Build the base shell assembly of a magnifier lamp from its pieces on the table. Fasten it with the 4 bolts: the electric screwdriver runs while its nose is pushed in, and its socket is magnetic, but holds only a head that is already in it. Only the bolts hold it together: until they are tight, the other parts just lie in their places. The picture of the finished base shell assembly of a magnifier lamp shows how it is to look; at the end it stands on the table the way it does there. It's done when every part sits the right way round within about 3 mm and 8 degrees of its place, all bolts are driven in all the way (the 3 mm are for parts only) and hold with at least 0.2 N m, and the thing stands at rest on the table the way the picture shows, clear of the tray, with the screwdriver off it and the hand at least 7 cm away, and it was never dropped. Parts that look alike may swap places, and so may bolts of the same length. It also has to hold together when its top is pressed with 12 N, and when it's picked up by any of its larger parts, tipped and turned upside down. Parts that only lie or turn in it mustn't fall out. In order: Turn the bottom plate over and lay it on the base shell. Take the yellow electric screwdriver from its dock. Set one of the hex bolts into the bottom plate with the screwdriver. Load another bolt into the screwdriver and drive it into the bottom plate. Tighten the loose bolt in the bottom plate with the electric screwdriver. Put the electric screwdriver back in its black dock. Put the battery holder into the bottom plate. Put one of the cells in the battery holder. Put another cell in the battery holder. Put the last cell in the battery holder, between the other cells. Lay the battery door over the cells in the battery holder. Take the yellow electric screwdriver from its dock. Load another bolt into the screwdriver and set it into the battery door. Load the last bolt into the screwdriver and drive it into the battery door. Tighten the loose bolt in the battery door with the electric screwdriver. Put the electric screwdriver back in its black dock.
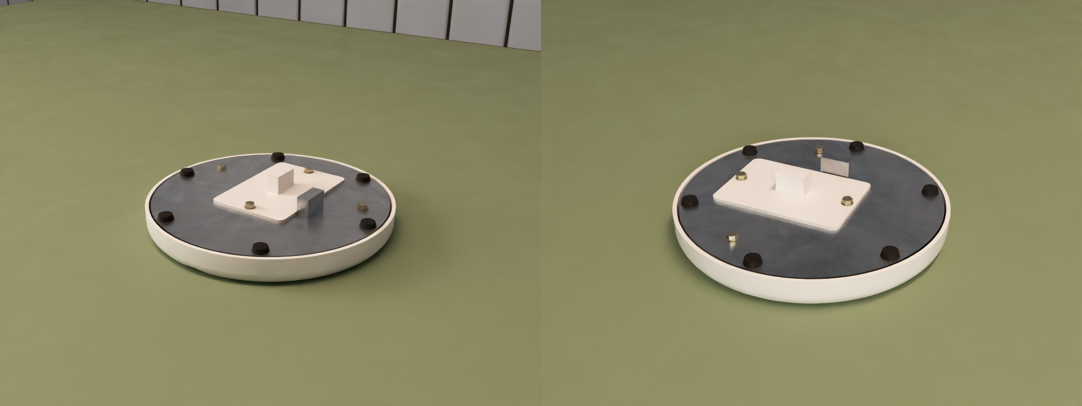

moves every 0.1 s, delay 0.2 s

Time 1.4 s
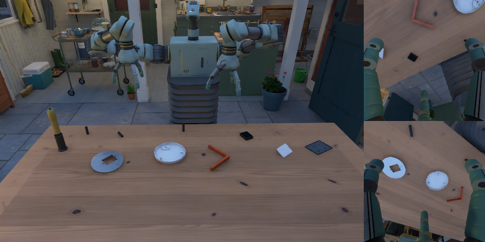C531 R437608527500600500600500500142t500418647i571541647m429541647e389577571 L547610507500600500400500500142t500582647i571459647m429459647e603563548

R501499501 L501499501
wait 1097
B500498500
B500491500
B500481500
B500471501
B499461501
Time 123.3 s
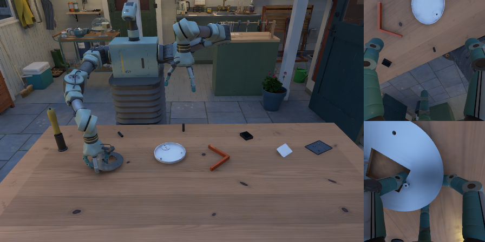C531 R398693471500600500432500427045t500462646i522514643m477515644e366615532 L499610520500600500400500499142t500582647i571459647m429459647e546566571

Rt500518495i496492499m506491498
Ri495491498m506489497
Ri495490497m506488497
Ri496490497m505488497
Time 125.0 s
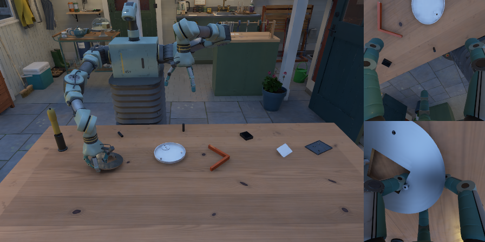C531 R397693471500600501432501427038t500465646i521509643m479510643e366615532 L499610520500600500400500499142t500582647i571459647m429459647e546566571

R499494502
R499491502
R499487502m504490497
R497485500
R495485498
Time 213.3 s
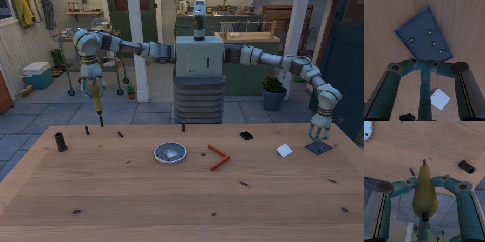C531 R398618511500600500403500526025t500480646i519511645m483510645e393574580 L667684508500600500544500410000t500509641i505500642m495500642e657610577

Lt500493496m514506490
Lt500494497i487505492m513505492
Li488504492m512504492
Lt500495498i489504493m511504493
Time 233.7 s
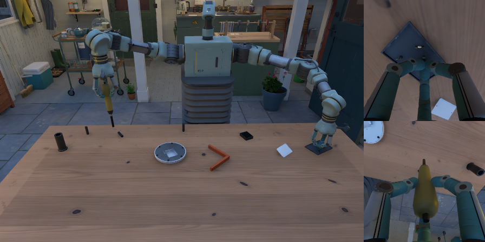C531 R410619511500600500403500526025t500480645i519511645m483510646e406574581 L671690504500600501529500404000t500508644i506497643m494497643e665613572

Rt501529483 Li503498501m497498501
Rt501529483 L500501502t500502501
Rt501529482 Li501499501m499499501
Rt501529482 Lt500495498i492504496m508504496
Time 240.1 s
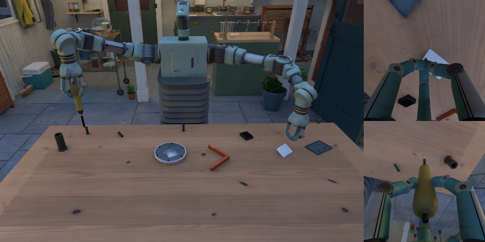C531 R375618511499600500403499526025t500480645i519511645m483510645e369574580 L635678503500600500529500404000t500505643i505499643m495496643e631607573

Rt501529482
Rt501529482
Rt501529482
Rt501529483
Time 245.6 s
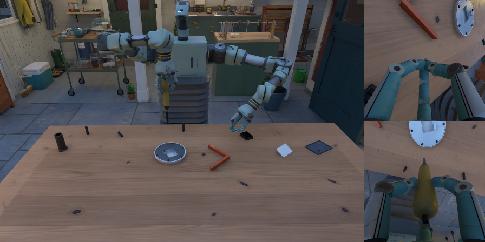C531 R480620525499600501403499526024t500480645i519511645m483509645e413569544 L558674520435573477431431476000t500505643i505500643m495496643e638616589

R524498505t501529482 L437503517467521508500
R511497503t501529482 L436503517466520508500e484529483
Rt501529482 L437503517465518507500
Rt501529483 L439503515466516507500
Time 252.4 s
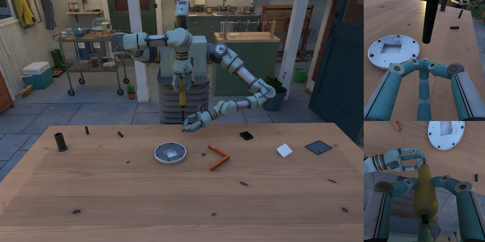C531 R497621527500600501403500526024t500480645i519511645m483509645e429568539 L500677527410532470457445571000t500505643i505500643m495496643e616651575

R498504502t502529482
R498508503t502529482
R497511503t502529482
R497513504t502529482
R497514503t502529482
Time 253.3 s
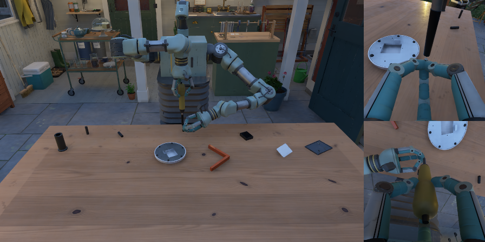C531 R496628528500600501403500526024t500480645i519511645m483509645e427573538 L500677527410532470457445571000t500505643i505500643m495496643e616651575

Rt502529482
Rt502529482
Rt502529482
Rt502529482
Rt502529482
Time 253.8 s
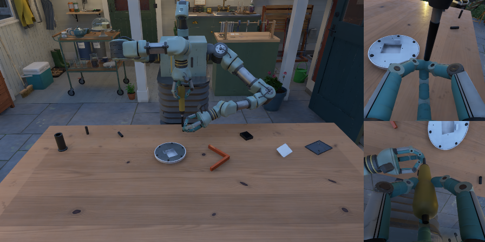C531 R496630529500600501403500526024t500480645i518511645m483509645e427574537 L500677527410532470457445571000t500505643i505500643m495496643e616651575

Rt502529482
Rt502529482 L499498501
Rt502529482
Rt502529482
Rt502529482
Rt502529482
Rt502529482
Rt502529482
Rt502529482
Rt502529482
R498498500t502529482
Rt502529482m531483478
R498498499t502529482
Rt502529482
Rt502529482
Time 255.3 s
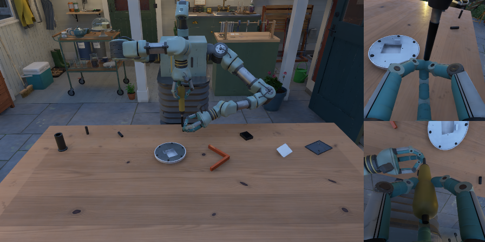C531 R496630528500600501403500526024t500480645i519511645m483509645e427574537 L500677527410532470457445571000t500505643i505500643m495496643e616651575

Rt502529482i466477472
Rt502529482
Rt502529482
Rt502529482i466477471m530482478
Rt502529482
Rt502529482
Rt502529482
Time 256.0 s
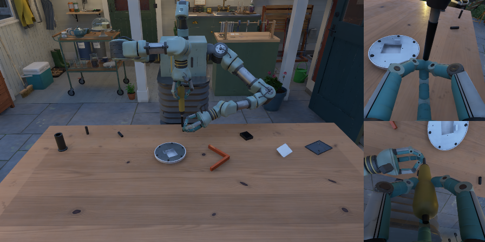C531 R496630528500600501403500526024t500480645i519511645m483510645e427574537 L500677527410532470457445571000t500505643i505500643m495496643e616651575

Rt502529482i466477472
Rt502529482
Rt502529482
Rt502529482
Rt502529482
Rt502529482
R500497502t502529482
R500497503t502529482
R501497503t502529482
Rt502529482
Rt502529482
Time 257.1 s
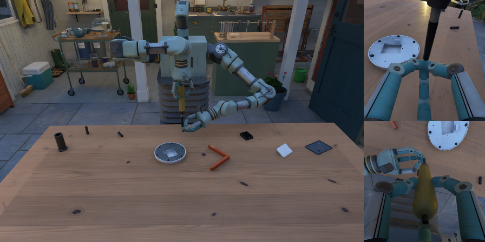C531 R496630528500600501403500526024t500480645i519511645m483509645e427574537 L500677527410532470457445571000t500505643i505500643m495496643e616651575

Rt502529482
Rt502529482
Rt502529482
Rt502529482
Rt502529482
Rt502529482
Rt502529482
Rt502529482
Rt502529482
Rt502529482
Rt502529482m530483478
Rt502529482
Rt502529482
Rt502529482
Rt502529482
R498498501t502529482
Rt502529482
Rt502529482
Rt502529482
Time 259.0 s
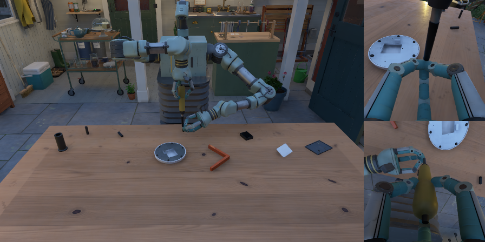C531 R496630528500600501403500526024t500480645i519511645m483509645e427574537 L500677527410532470457445571000t500505643i505500643m495496643e616651575

Rt502529482
Rt502529482
Rt502529482
Rt502529482
Rt502529482
Rt502529482
Rt502529482
Rt502529482
Rt502529482
Rt502530482
Rt502530481
Rt502529481
Rt502529481
Rt502529482
R499500502t502528483i467477473
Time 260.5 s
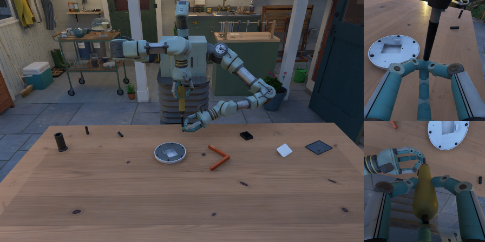C531 R496630528500600501403500526024t500481645i519511645m483510645e427574537 L500677527410532470457445571000t500505643i505500643m495496643e616651575

R499501502t502528483
Rt502528483
R499500501500503500500t502529482
R500500501500515500500t502529482i466477472
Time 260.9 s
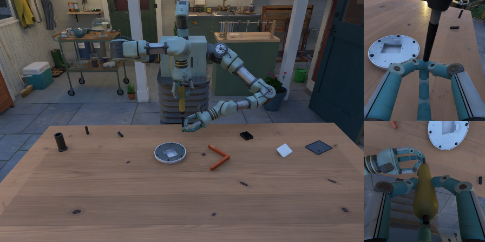C531 R496630529500600501403500526024t500481645i519511645m483510645e427575537 L500677527410532470457445571000t500505643i505500643m495496643e616651575

R500499501500528500500t502528483i466477473e503510497
R501499501500539500500t502528483i467477473
R501499501500544500500t502528483
R501498501500546500500t502529482
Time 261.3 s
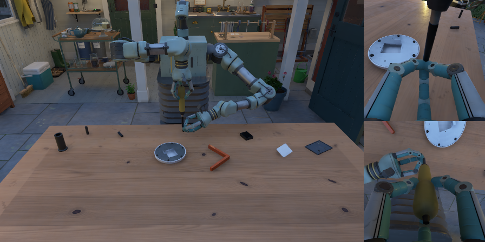C531 R497630529500600501410500544024t500481645i519511645m483510645e427575537 L500677527410532470457445571000t500505643i505500643m495496643e616651575

R500498501500546500500t502529483i466477473
R500498500500546500500t502528483
R500498500500543500500t502528483
R500498500500531500500t502528482i467477473
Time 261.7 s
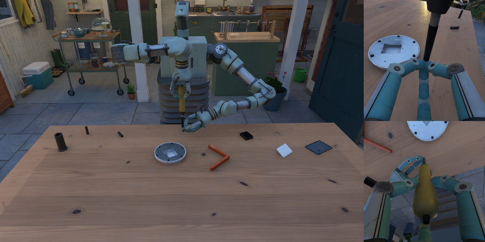C531 R497631529501600501444500583024t500481645i519511645m483510645e428579536 L500676527410532470457445571000t500505643i505500643m495496643e616651575

R500498501500513500500t502529483i466477473
R499498502500489500500t502529483
R498498502499470500500t502528483
R498498503499458500500t502528483
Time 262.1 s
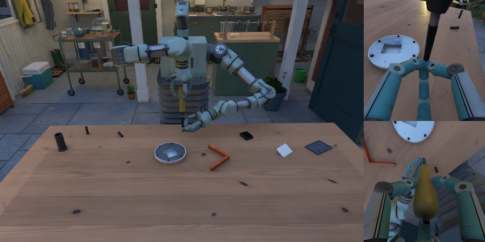C531 R498631528501600501473499596024t500481645i519511645m483510645e428581535 L500677527410532470457445571000t500505643i505500643m495496643e616651575

R497498502499454500500t502529482
R497498502500453500500t502529482i466477472
R497498502500454500500t502529482
R497498502500455500500t502528483i466477473m529482479
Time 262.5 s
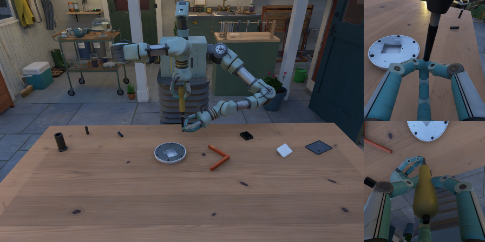C531 R497631529500600500433500575024t500481645i519511645m483510645e428578536 L500677527410532470457445571000t500505643i505500643m495496643e616651575

R497497501500460500500t502528483
R498497501500472500500t502529483i466477472
R499496501t502529482
R499495501t502529483
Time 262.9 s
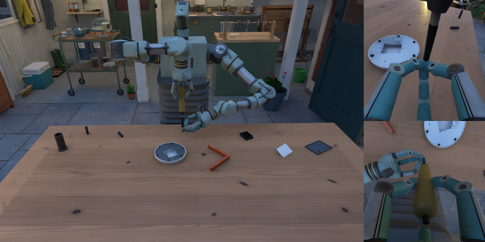C531 R496631529500600501406500533024t500481645i519511645m483509645e427575537 L500677527410532470457445571000t500505643i505500643m496496643e616651575

Rt502528483
Rt502528483
Rt502529483
Rt502529483
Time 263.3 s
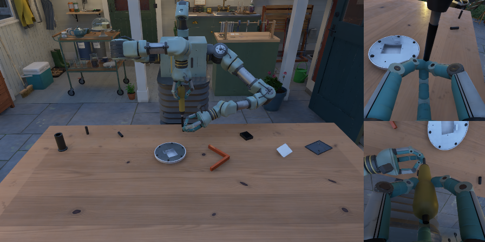C531 R496630528500600501403500526024t500480645i519511645m483509645e427574537 L500676527410532470457445571000t500505643i505501643m496496643e616651575

Rt502529483
Rt502529482
Rt502529482
Rt502529482
Rt502529482
Rt502529482
Rt502529482
Rt502529482
Rt502529482
Rt502529482
Rt502529482
Rt502529482
Rt502529482
Rt502529482
Rt502529482
Rt502529482
Rt502529482
Rt502529482
Rt502529482
Rt502529482
Rt502529482
Rt502529482
Rt502529482
Rt502529482 Lt500480485i472512475m527517474
Rt502529482 Lt500491493i484506487m515510487
Rt502529482 Lt500507501i503495500m496499500
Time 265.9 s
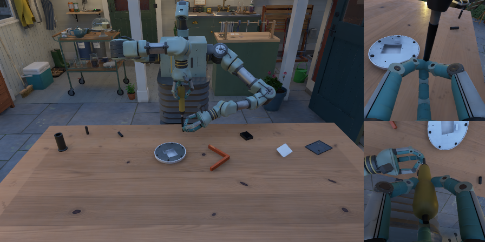C531 R496630528500600501404500526024t500480645i519511645m483509645e427574537 L500676527410532470457445571000t500505643i505501643m496496643e616651575

Rt502529482 Lt500515503i513489503m486493503
Rt502529482i465477471m529483479 Lt500514504i513489504
Rt502529482 Lt500510503
Rt502529482 Lm495498501
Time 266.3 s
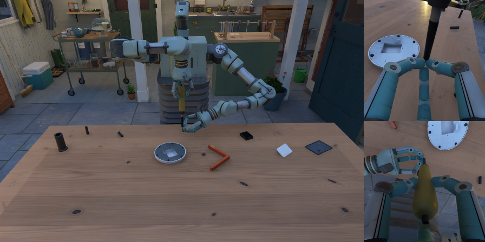C531 R496630528500600501404500526024t500480645i519511645m483509645e427574538 L500677527410532470457445571012t500515645i512495644m489493645e616651575

Rt502529482i466477472
R499497502t502529482 L500499502
Rt502529482i466477471 L503499503
R499496500t502529482 L507499503499500500500
R498496498t502529482 L512498503498500500500
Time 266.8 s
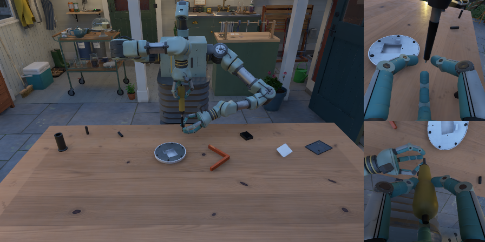C531 R496630528500600501404500526024t500480645i518511645m483509645e427574538 L500677527410532470457445571027t500522647i519490646m481489646e616651575

R495497492t502529482 L512495498495501501500t500502500i502498500m498499500
R489499484t502529482i466477472 L505492489491502502500
R482501473t502529482e490507500 L495488477486503503500t500505500i504497500m495497500
R476505465t502529482 L485485465481504503500
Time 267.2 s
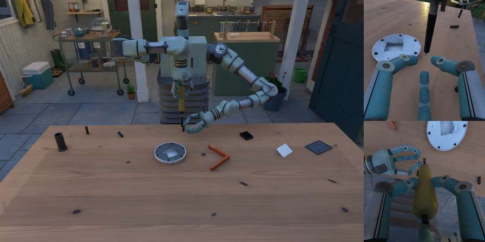C531 R496629527500600501404499526024t500480645i518511645m483509645e427574538 L504676527410531470457447573029t500523647i520489646m481489646e619648576

R472507459t502529482 L478483457478504503500t500506500i505497500m495497500
R471507458500500500500t502529482 L476482453477503503500
R471506458t502529482 L475482454477503503500t500506500i505497500m495497500
R471506459500500500500t502529482 L476482456477502503500i504498500
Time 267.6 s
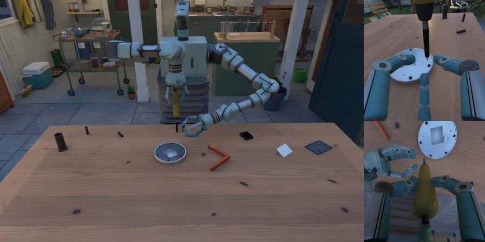C531 R488631515500600501404500526024t500480645i518511645m483509645e423576538 L500672515407521468463462585040t500528647i524486646m476486646e615638564

R471506459t502529482 L477482457477502503500t500505500i505497500m495497500
R471507458500500500500t502529482 L478483458478501503500t500505500i505497500m495497500
R472509460t502529482 L481485462480500503500
R476511465t502529482i466476471 L485488471485499502500
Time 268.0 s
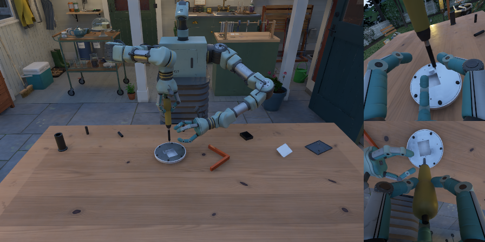C531 R479634501500600502404499526024t500481645i518511645m483509645e420577538 L492666500406509467466484593052t500534647i529483646m471483646e604631551

R482512473500500501500t502529482 L490491482490499502500
R489513483t502529482 L495494492
R495513492t502529482i466477472
R498511498t502529482
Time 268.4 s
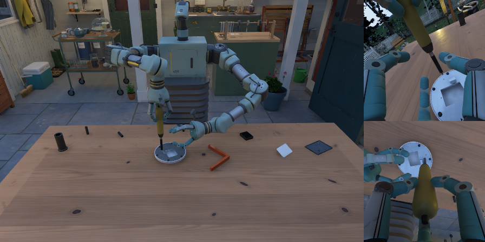C531 R471639489500600502404499526024t500481645i519510645m483509645e421580537 L487662490406501466466499594059t500537647i532481646m468482646e596631546

R499507501t502529482
Rt502529482
Rt502529482
Rt502529482
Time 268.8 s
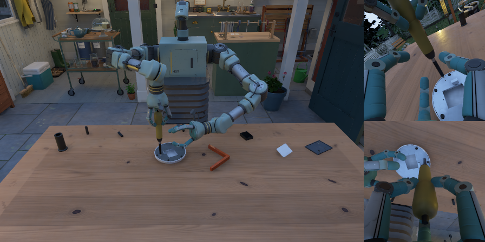C531 R470643487499600502404498526024t500481645i518511645m483509645e421583536 L487662490406500466466500594059t500537647i532481646m468481646e595632545

Rt502529482
Rt502529482
Rt502529482
Rt502529482
Rt502529482
Rt502529482
Rt502529482
Rt502529482
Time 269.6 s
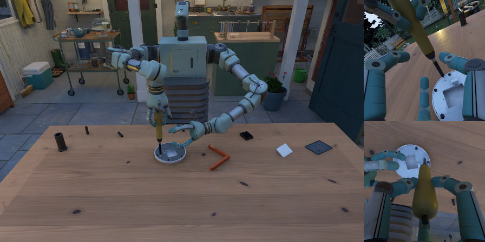C531 R470643487499600502404499526024t500481645i518511645m483509645e421583536 L487662490406500466466500594059t500537647i532481646m468481646e595632545

Rt502529482m529483480
Rt502529482
Rt502529482
Rt502529482
Rt502529482
Rt502529482
Rt502529482
Rt502529482
Rt502529482
Rt502529482
Rt502529482
Rt502529482
Rt502529482
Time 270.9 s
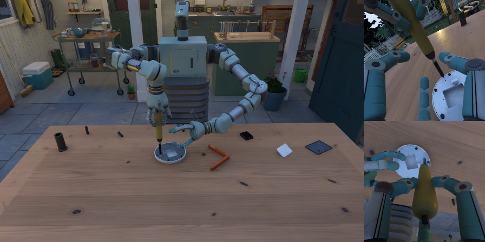C531 R470643487499600502404499526024t500481645i518511645m483509645e421583536 L487662490406500466466500594059t500537647i532481646m468481646e595632545

Rt502529482
Rt502529482
Rt502529482
Rt502529482
Rt502529482
Rt502529482
Rt502529482
Rt502529482
Rt502529482
Rt502529482
Rt502529482
Rt502529482
Rt502529482
Rt502529482
Rt502529482i466477471
Rt502529482
Rt502529482
Rt502529482i466477472
Rt502529482
Rt502529482
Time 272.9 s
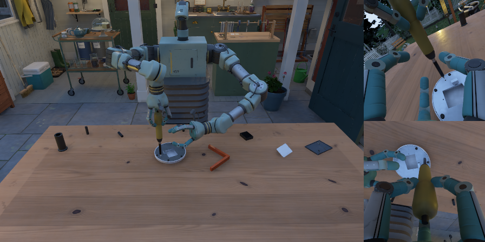C531 R470643487499600502404499526024t500481645i518511645m483509645e421583536 L487662490406500466466500594059t500537647i532481646m468481646e595632545

Rt502529482
Rt502529482
Rt502529482
Rt502529482
Rt502529482
Rt502529482
Rt502529482
Rt502529482
Rt502529482
Rt502529482
Rt502529482m528483480
Rt502529482
Rt502529482
Rt502529482i466477471
Rt502529482
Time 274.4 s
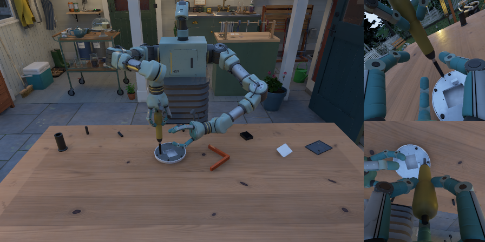C531 R470643487499600502404499526024t500481645i518511645m483509645e421583536 L487662490406500466466500594059t500537647i532481646m468481646e595632545

Rt502529482
Rt502529482i466477472
Rt502529482
Rt502529482
Rt502529482
Rt502529482
Rt502529482
Rt502529482
Rt502529482
Rt502529482
Rt502529482
Rt502529482
R500498502t502529482
R501499502t502529481
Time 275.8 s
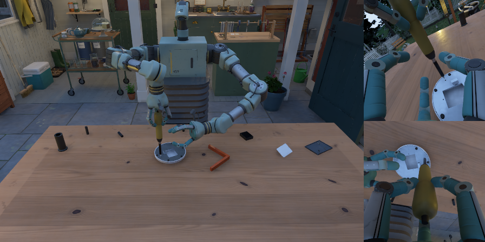C531 R470643487499600502404499526024t500481645i518511645m483509645e421583536 L487662490406500466466500594059t500537647i532481646m468481646e595632545

Rt502529481
R502499503t502529482
R502499503t502528483m529484480
Rt502528483
Rt502528483
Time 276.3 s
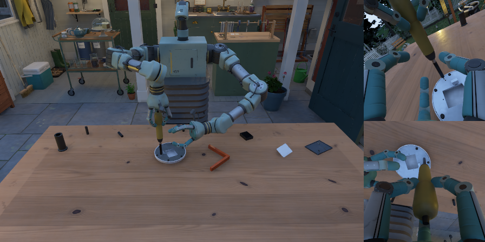C531 R471643487499600502404499526024t500481645i518511645m483509645e421583536 L487662490406500466466500594059t500537647i532481646m468481646e595632545

R500498502t502529482i467477473
Rt502529482
Rt502529482
Rt502528483
Rt502528483
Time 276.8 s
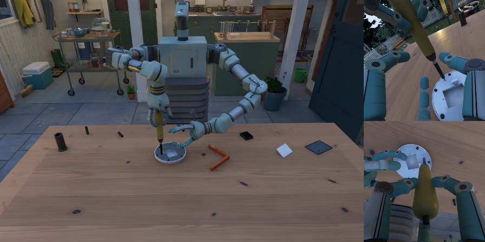C531 R471644488499600502404499526024t500481645i518511645m483510645e421583536 L487662490406500466466500594059t500537647i532481646m468481646e595632545

Rt502529482m528483480
Rt502529482
Rt502528483
Rt502528483
Rt502528483
Rt502529482i466476472
Rt502529482
Rt502528483
Rt502528483i467477473
Rt502528483
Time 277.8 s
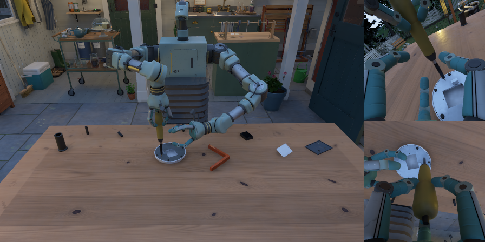C531 R471644488499600502404499526024t500481645i518511645m483510645e421583536 L487662490406500466466500594059t500537647i532481646m468481646e595632545

Rt502528483i466477472
Rt502528483
Rt502528483
Rt502528483
Rt502528483
Rt502528483
Rt502528483
Rt502528483
Rt502528483
Rt502528483
Rt502528483
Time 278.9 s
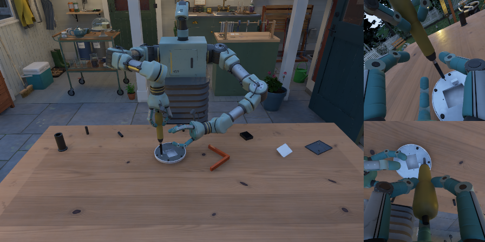C531 R471644488499600502404499526024t500481645i518511645m483510645e421583536 L487662490406500466466500594059t500537647i532481646m468481646e595632545

Rt502528483
Rt502528483
Rt502528483
Rt502528483
Rt502528483
Rt502528483
Rt502528483
Rt502528483i467476472
Rt502528483
Rt502528483
Rt502528483
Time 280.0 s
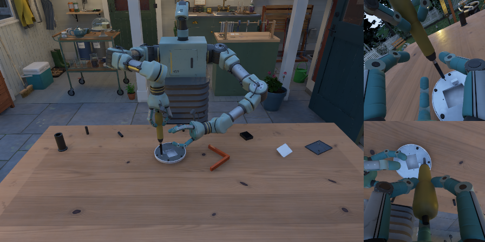C531 R471644488499600502404499526024t500481645i518511645m483510645e421583536 L487662490406500466466500594059t500537647i532481646m468481646e595632545

Rt502528483
Rt502528483
Rt502528483
Rt502528483
Rt502528483
Rt502528483
Rt502528483
Rt502528483
Rt502528483
Rt502528483
Rt502528483
Rt502528483
Rt502528483
Rt502528483
Rt502528483
Rt502528483
Rt502528483
Rt502528483
Rt502528483
Rt502528483
Rt502528483i466477472
Rt502528483
Rt502528483
